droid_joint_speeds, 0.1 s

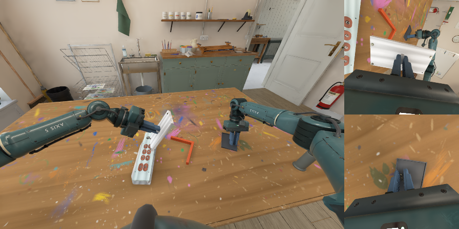R joints 73 46 -89 52 -87 95 -166, 479 -418 778, -37 6 -93, 16 99 0, 12. L joints 74 38 -80 97 -64 45 42, 473 -17 951, 0 -85 -53, 0 -53 85, 6. Torso joints 344. Base. Camera 115 -15 1287, 79 -15 -60, -18 -98 0

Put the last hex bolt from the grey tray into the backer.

[0.00, 0.00, 0.00, 0.00, 0.00, 0.00, 0.00, 0.89, 0.00, 0.00, 0.00, 0.00, 0.00, 0.00, 0.00, 1.00, 0.000, 0.000, 0.000, 0.00]
